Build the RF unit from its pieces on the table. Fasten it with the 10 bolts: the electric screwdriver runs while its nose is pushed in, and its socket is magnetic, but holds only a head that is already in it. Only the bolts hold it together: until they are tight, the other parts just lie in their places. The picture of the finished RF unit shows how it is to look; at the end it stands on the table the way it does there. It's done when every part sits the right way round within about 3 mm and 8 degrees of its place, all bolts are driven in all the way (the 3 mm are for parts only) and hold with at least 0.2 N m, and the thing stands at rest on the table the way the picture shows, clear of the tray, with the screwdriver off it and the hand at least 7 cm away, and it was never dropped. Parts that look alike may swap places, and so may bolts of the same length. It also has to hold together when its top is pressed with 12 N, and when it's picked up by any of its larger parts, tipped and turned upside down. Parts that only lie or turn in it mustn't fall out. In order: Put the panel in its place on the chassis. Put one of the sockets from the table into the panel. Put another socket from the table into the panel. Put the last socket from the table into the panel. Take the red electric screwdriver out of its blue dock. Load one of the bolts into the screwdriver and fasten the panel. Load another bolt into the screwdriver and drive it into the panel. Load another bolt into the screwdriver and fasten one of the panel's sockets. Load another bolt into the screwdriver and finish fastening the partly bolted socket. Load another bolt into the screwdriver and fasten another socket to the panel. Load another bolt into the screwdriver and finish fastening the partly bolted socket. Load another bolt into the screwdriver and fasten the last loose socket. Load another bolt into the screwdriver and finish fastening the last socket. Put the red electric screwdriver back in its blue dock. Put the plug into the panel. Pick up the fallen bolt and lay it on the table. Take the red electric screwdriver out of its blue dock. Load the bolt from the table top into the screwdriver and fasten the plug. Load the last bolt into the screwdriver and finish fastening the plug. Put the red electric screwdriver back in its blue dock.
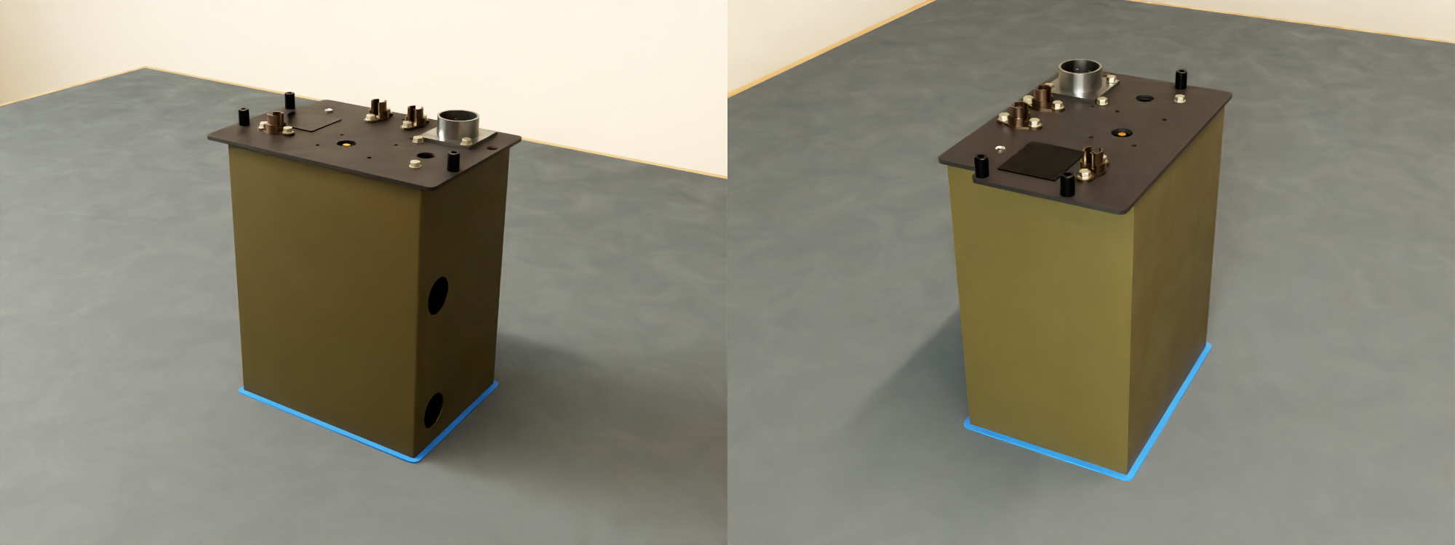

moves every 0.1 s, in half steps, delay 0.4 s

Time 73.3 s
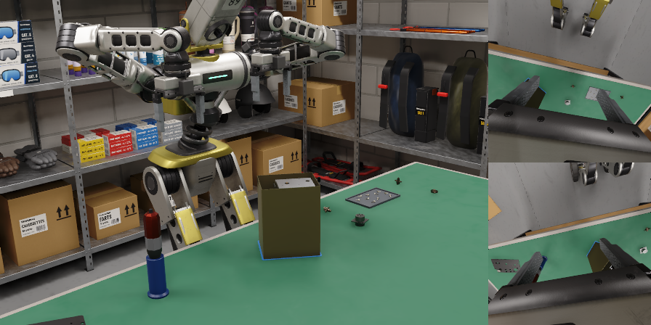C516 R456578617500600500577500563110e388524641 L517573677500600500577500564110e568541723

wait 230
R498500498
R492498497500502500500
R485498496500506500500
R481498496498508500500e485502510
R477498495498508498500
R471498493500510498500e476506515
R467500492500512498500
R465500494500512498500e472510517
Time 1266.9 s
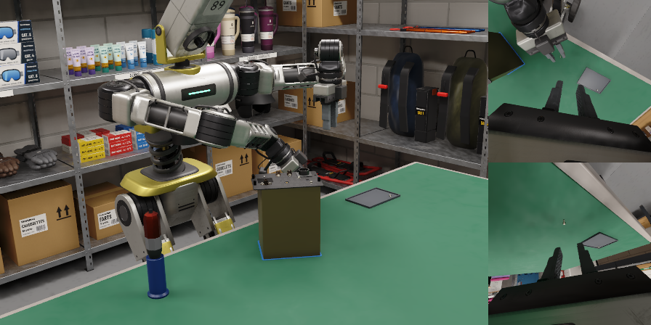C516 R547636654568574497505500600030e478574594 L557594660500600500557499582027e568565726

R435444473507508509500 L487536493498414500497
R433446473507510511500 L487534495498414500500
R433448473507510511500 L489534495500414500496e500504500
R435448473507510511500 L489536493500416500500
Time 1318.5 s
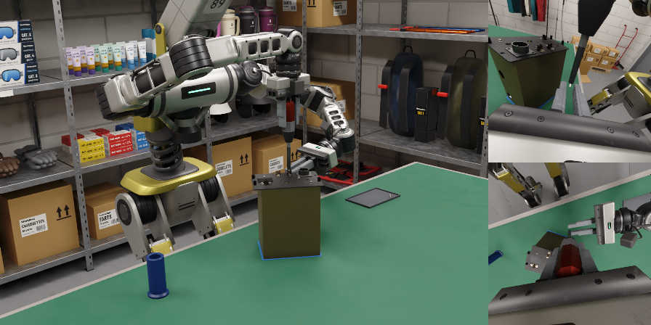C516 R525583630500600500581500559033e467531587 L525617630421524443441500581013e560587732

R514450462 L547512525550482516500
R520454447 L549516527563476519500
R523462437 L550520529573470522503
R528478428 L552522530575466524500
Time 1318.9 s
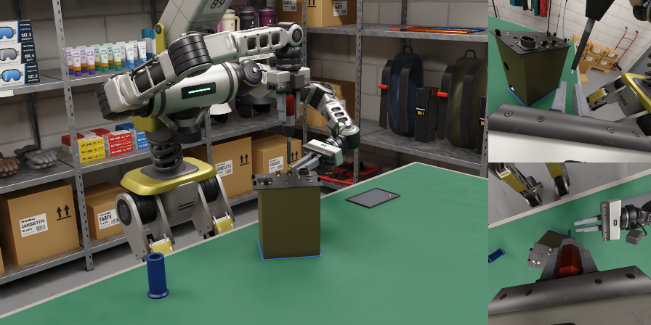C516 R526578629500600500581500559033e467529587 L530616634422526443439492579013e561584734

R530494426 L554524532575460524497
R527508435 L554524534575456524500
R522516445 L552524532575452522495
R516518462 L552524532573448520500
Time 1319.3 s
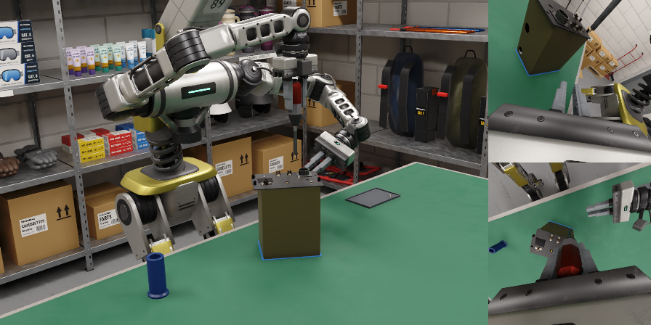C516 R530568618500600500581500559033e466528588 L541619640427541445432452555015e561577737

R509514475 L552524532569446518500
R505506489 L554522530566442517500
L554520530564440515500
L554522530562436513500
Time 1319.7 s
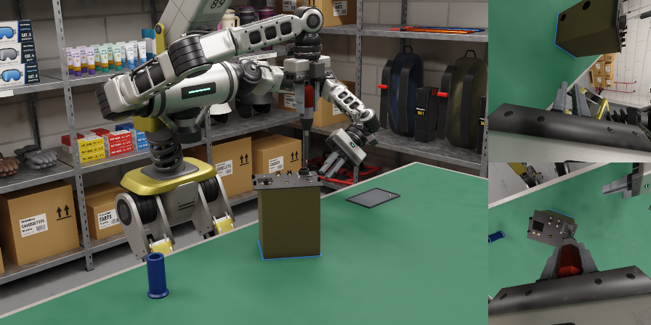C516 R535569605500600500581500558033e467531587 L551624646434556450433426505011e561573738

L554524532559432509503
L556524532557430508500
L556522534553428506496
L558520534549426504500
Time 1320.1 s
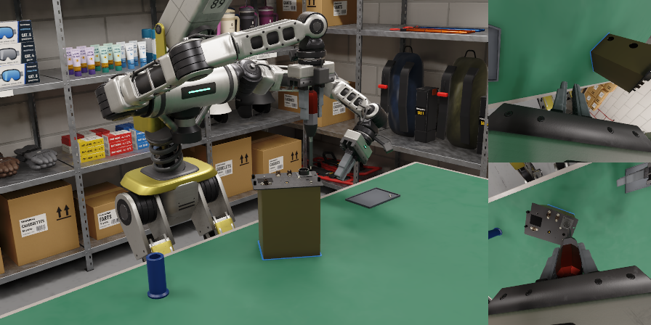C516 R537571601500600500581500559033e468532587 L564629654446574459459435437011e562571738

L558518536547424503500
L558518534544422499500
L558520532540420497500
L556520532536418494500
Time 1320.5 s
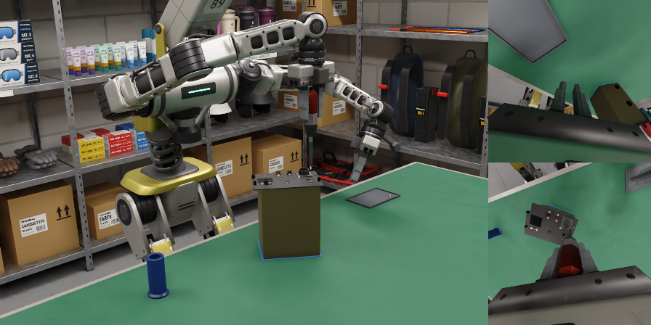C516 R537571601500600500581500558033e468532587 L576634660460586469505468405011e562571738

L552518530531422492500e505496491
L532510518520450496500
L511504505
L500502502502498500500
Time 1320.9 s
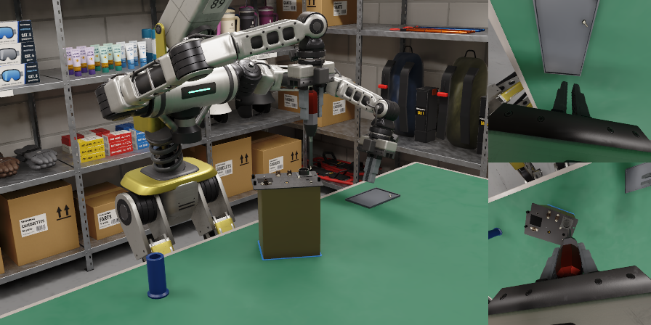C516 R537571601500600500581500558033e468532587 L589638668475595480558498419010e562571737

L500500500
hold
hold
hold
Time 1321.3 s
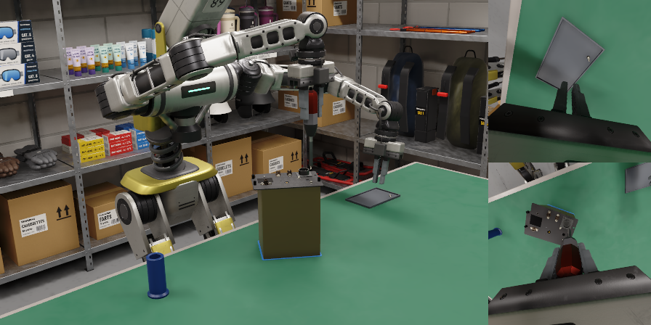C516 R537571601500600500581500558033e468532586 L596641672485598487584506446010e563570736

L504502504502492498500
L524508515511462493500
L541516527521436490500
L545522527519432490500
L539524524515442490500
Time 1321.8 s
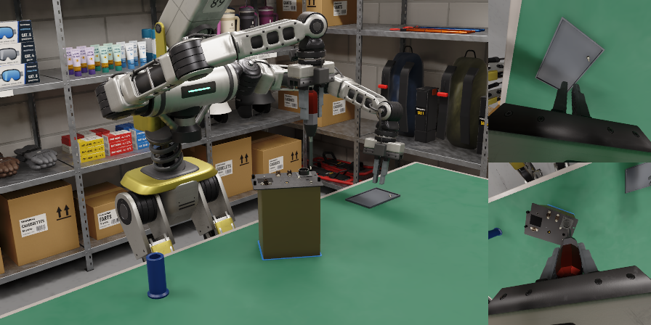C516 R537571601500600500581500558033e468532586 L596641672485598487584506446010e563571736

L526524517511458491500
L517524512507472493500
L509522507504484496500
L502518504
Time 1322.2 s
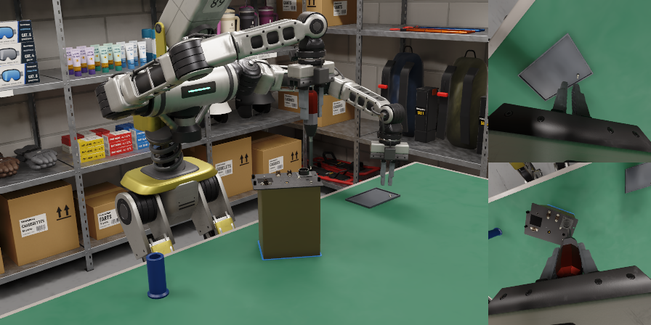C516 R537571601500600500581500558033e468532586 L603644676495600494598504482010e563571735

L498512500
L498508500
hold
hold
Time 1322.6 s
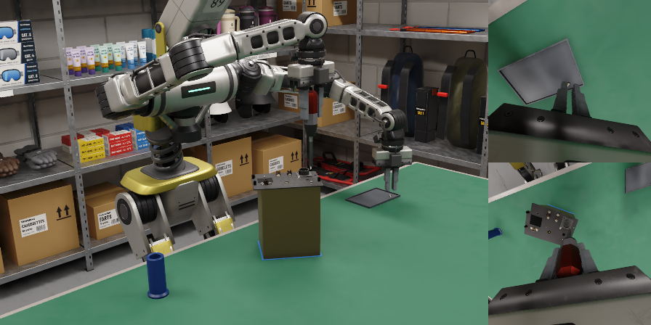C516 R537571601500600500581500558033e468532586 L608650679500600500600500506010e564573733

hold
hold
hold
hold
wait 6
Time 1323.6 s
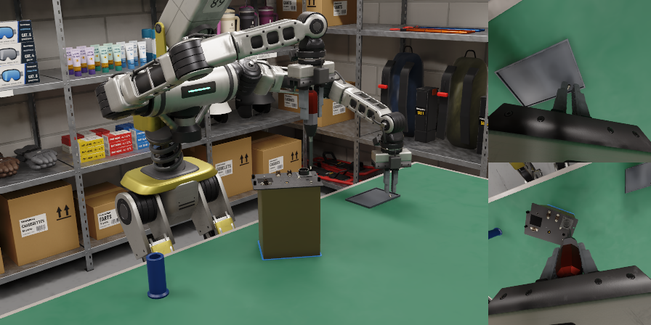C516 R537571601500600500581500558033e468532586 L607651679501600500600499506010e564574733

hold
hold
hold
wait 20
R500500500
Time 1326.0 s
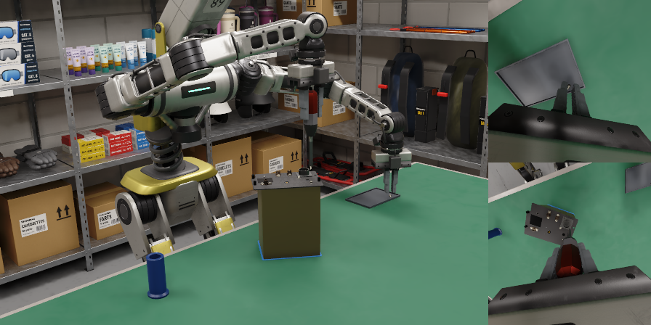C516 R537571601500600500581500558033e468532586 L607651679501600500600499506010e564574733

R502504500
R506508499
R510512501
R512514501
R508510501
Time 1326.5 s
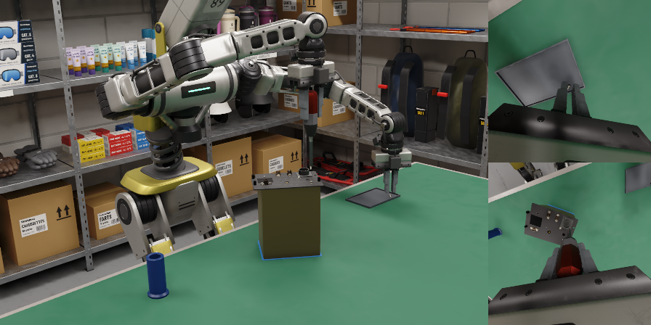C516 R537571601500600500581500558033e468532586 L607651679501600500600499506010e564574733

R502506502
R498504500
R498504498
R500504498
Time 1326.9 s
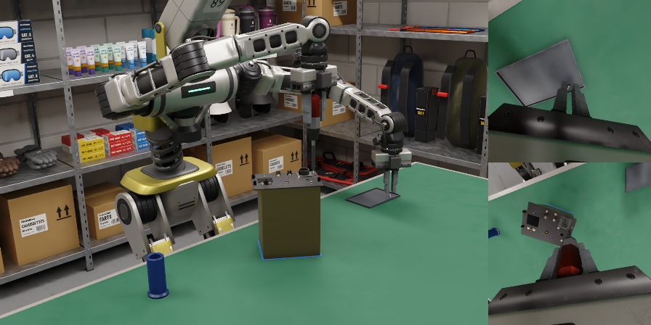C516 R539574601500600500581500558033e469533587 L607651679501600500600499506010e564574733

R500502500
hold
hold
hold
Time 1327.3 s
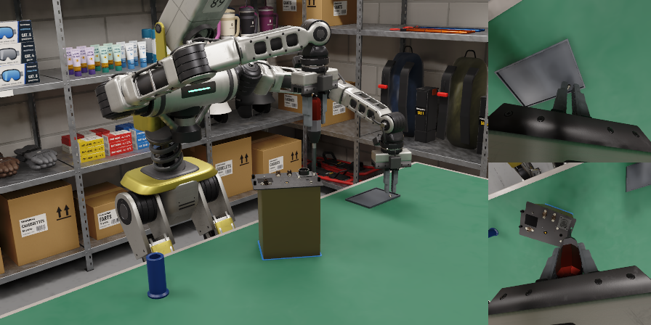C516 R539576601500600500581500559033e469534587 L607651679501600500600499506010e564574733

hold
hold
hold
hold
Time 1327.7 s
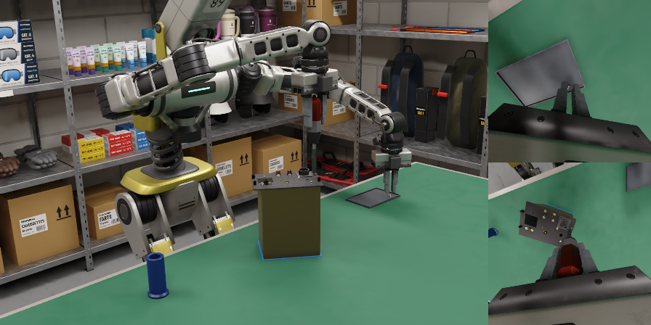C516 R539576601500600500581500558033e469534587 L607651679501600500600499506010e564574733

hold
hold
R498502500
hold
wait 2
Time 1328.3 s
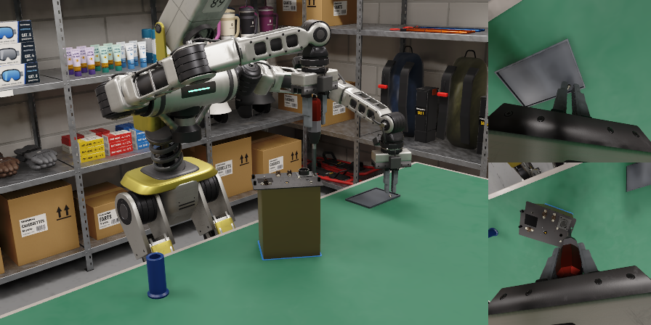C516 R539576601500600500581500558033e469534587 L607651679501600500600499506010e564574733

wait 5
R500500498
R500496498
R496492500
R492490501
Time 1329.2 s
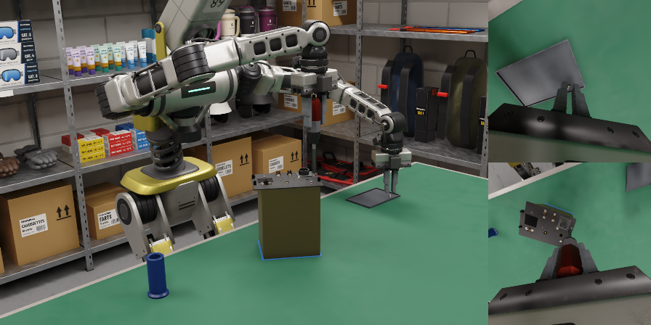C516 R539576601500600500581500558033e469534586 L607651679501600500600499506010e564574733

R488494499
R488500499
R494502499
R498502500
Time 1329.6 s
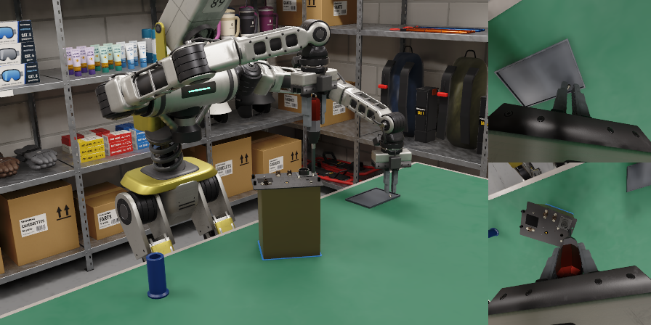C516 R538576601499600500581501559033e469534586 L607651679501600500600499506010e564574733

R498502500
R498502500
hold
hold
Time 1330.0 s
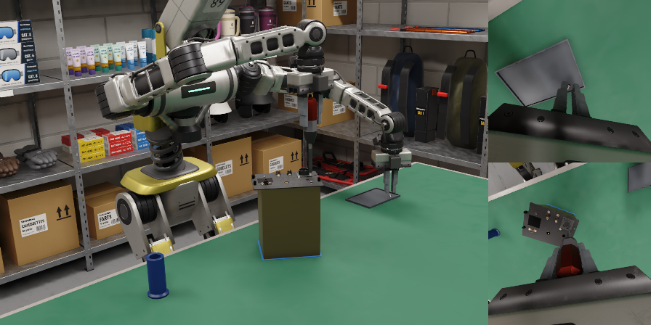C516 R536576600500600500581500559033e467534584 L607651679501600500600499506010e564574733

R500498500
hold
hold
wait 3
R502500500
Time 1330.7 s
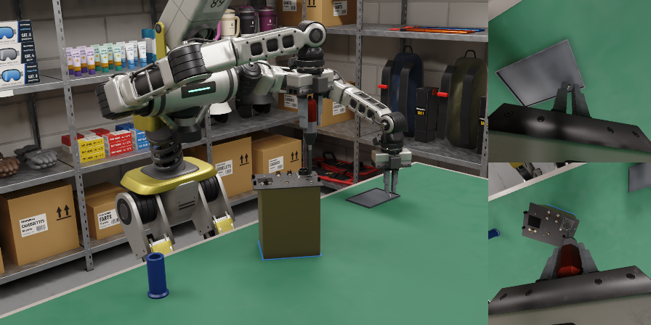C516 R536576600500600500581500558033e467534584 L607651679501600500600499506010e564574733

R502502500
R502502498
R502502498
R502502500
R502502502
R500502504
hold
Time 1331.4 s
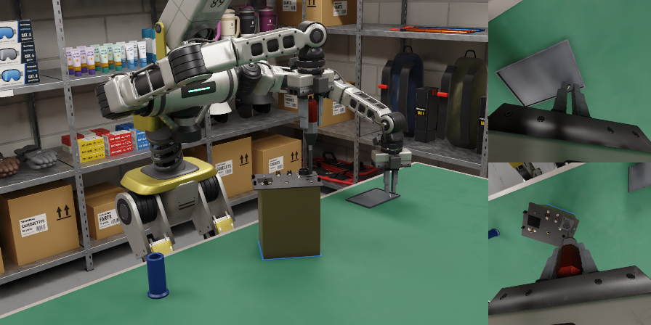C516 R536577600500600500581500558033e467534584 L607651679501600500600499506010e564574733

R498502502
R496502500
R496500498
R498500496
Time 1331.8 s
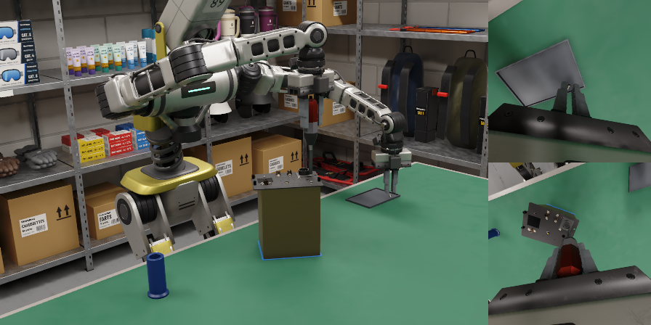C516 R537577601500600499581501558033e467534585 L607651679501600500600499506010e564574733

R499500494
R502500496
R502500498
R502500500
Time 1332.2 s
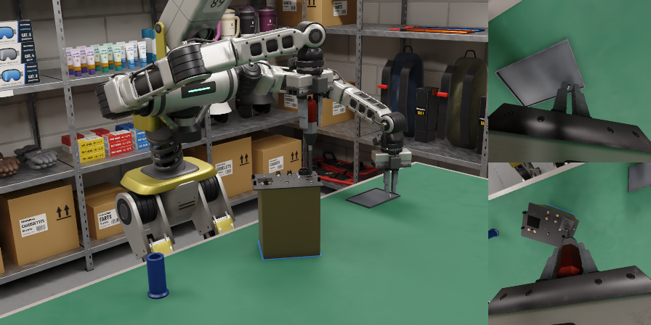C516 R536577601501600500581500559033e467534584 L607651679501600500600499506010e564574733

R500500502
R498502502
hold
R498500500
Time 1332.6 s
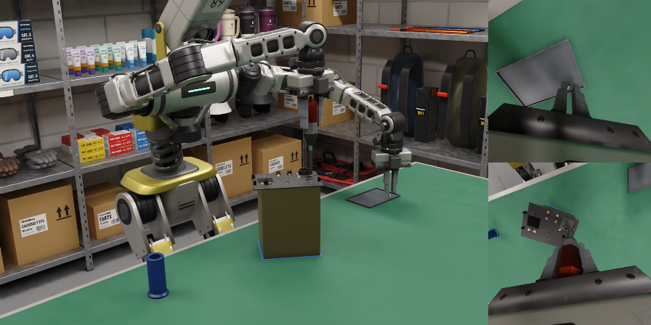C516 R536577600500600501581500558033e467534584 L607651679501600500600499506010e564574733

hold
hold
hold
hold
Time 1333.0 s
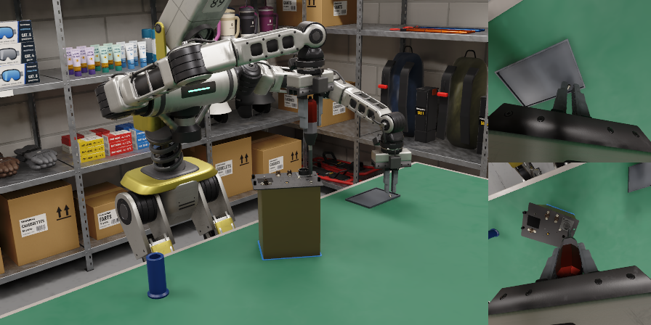C516 R536577601500600500581500559033e467534584 L607651679501600500600499506010e564574733

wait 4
R500504500
R500506500
R498508500
R498508500
hold
R500508500
hold
hold
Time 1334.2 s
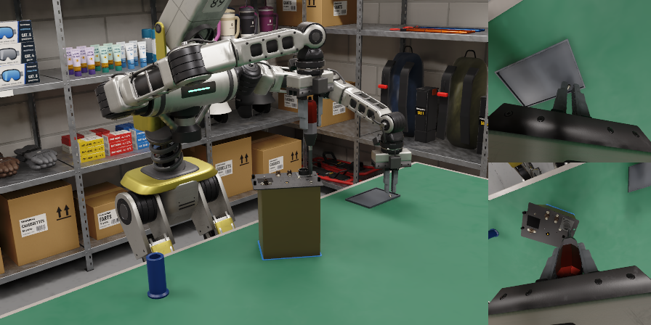C516 R536577601501600500581500558033e467534584 L607651679501600500600499506010e564574733

R500506498
hold
R500508498
hold
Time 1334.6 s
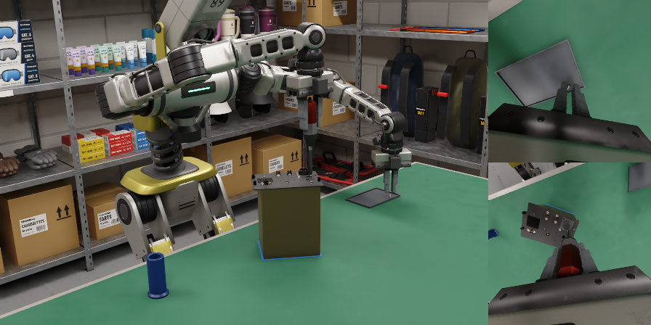C516 R536577601500600500581500558033e467534584 L607651679501600500600499506010e564574733

R500510500
hold
hold
R498508498
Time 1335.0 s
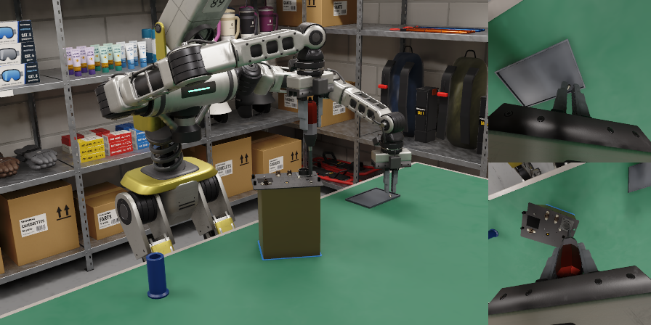C516 R536578601500600500581500559033e467535584 L607651679501600500600499506010e564574733

R498510498
hold
R498510500
R500512500
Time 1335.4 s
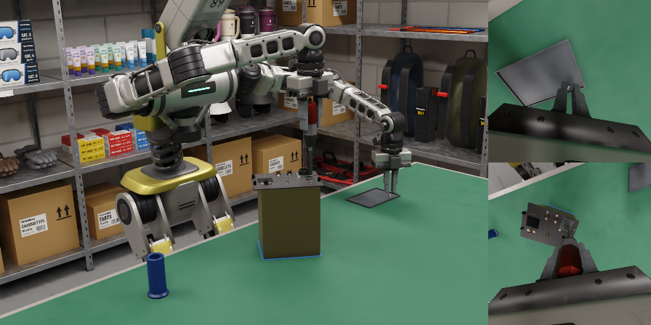C516 R536578601500600500581500558033e467535584 L607651679501600500600499506010e564574733

hold
hold
R498510498
hold
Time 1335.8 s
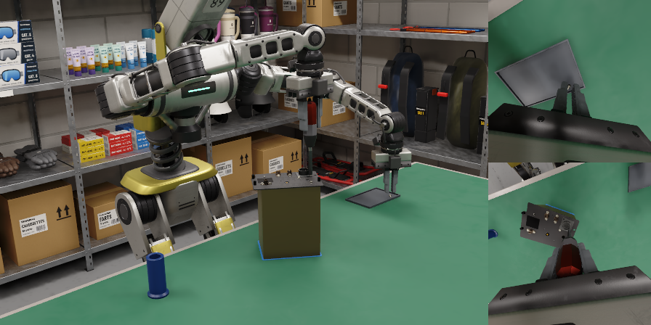C516 R536578601501600500581499558033e466535583 L607651679501600500600499506010e564574733

hold
hold
hold
hold
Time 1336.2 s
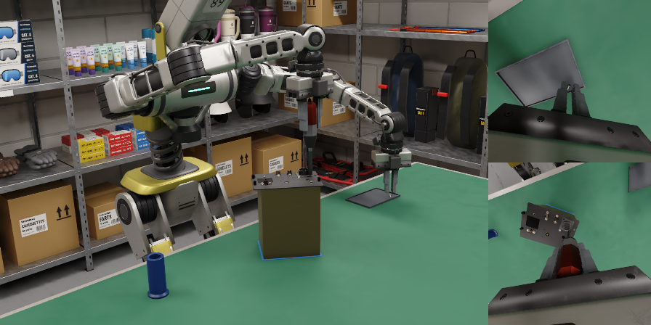C516 R536578601501600500581499558033e467535583 L607651679501600500600499506010e564574733

hold
R500510500
hold
hold
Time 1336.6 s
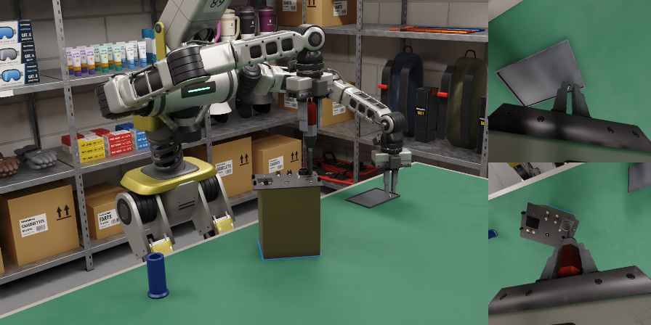C516 R536578601501600500581499558033e466535583 L607651679501600500600499506010e564574733

hold
hold
hold
hold
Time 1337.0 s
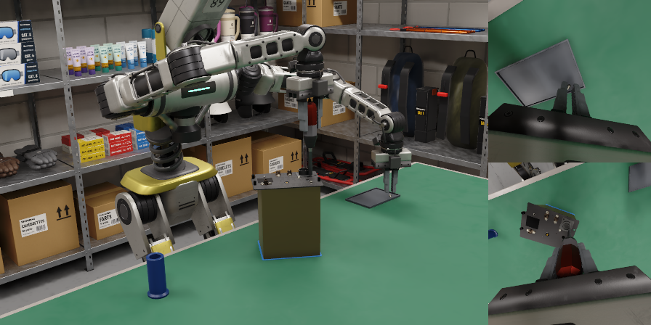C516 R536578601501600500581499558033e467535583 L607651679501600500600499506010e564574733

hold
hold
hold
hold
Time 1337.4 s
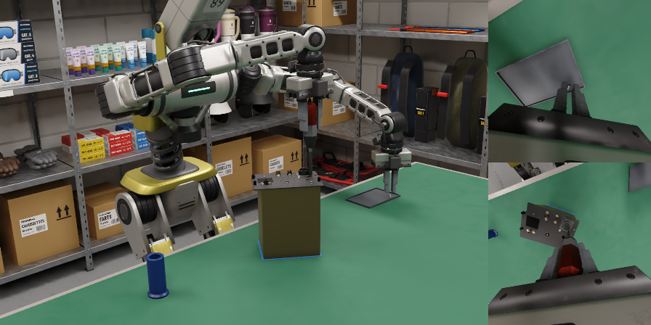C516 R536579601501600500581499558033e467535583 L607651679501600500600499506010e564574733

hold
hold
hold
hold
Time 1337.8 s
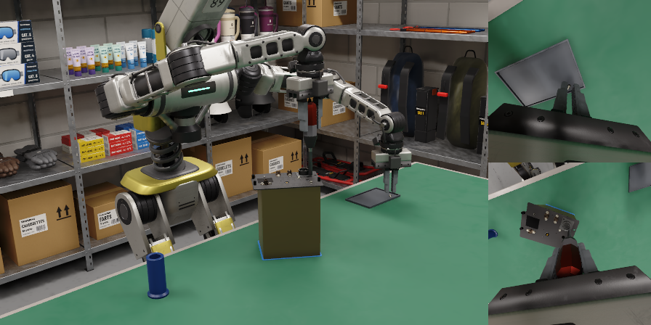C516 R536579601501600500581500558033e467535583 L607651679501600500600499506010e564574733

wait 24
R498506498 L500504498
R498504498 L500508498
R498500498 L500512500
R500496500 L500514502
R500490500 L500514502
R500484500 L500510500
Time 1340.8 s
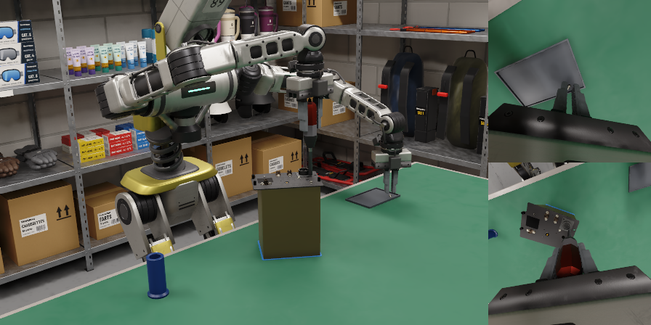C516 R536578601501600500581499558033e467535583 L607651679501600500600499506010e564574733

R500472500 L498504500
R500466502
R500470502
R498478502
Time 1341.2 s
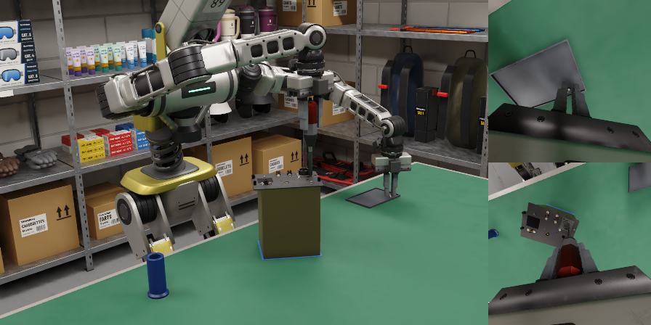C516 R536577601500600500581500559033e467535584 L607654679500600500600500506010e564575732

R500486500
hold
R500498500
hold
